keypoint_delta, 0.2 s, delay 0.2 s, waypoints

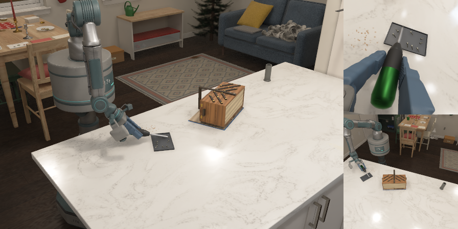R -164 868 1431, 65 75 12, 18 0 -98, 36. Base. Camera 1674, -1 47 88, 100 1 0

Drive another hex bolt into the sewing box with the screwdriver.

R505500502503504464491503534 B500500500
